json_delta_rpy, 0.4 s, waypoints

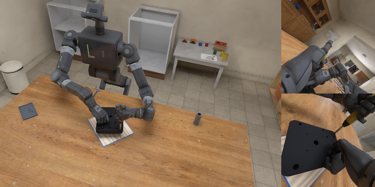R 467 195 78, 0 1 -100, 25 97 1, 4, tips 17 33 106, 18 61 108, 6 44 74, -10 40 66, -21 39 59. L 484 283 268, -20 -97 16, -97 18 -14, 0, tips 68 -93 79, 21 -35 69, 6 -30 60, -11 -27 58, -29 -44 73. Base. Camera 1317 625 1126, -75 -17 -65, -27 96 7

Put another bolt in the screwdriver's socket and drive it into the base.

{"right": {"position": {"x": 0.3, "y": 0.2, "z": -0.4}, "grip": 0.04, "thumb": {"thumb_x": 0.4, "thumb_y": 0.1, "thumb_z": 0.3}, "index": {"index_x": 0.1, "index_y": 0.0, "index_z": 1.0}, "middle": {"middle_x": 0.0, "middle_y": 0.3, "middle_z": -0.5}, "ring": {"ring_x": 0.0, "ring_y": 0.0, "ring_z": -0.6}, "little": {"little_x": 0.1, "little_y": 0.0, "little_z": 0.0}}, "left": {"position": {"x": 0.7, "y": 1.5, "z": -2.0}, "rotation": {"roll": 0.6, "pitch": -0.3, "yaw": 0.1}, "grip": 0.01, "thumb": {"thumb_x": -4.4, "thumb_y": -2.7, "thumb_z": 0.6}, "index": {"index_x": 0.0, "index_y": -1.1, "index_z": -4.8}, "middle": {"middle_x": -0.1, "middle_y": -2.2, "middle_z": -2.7}, "ring": {"ring_x": 0.1, "ring_y": -1.7, "ring_z": -4.4}, "little": {"little_x": 0.0, "little_y": 0.6, "little_z": -1.4}}}
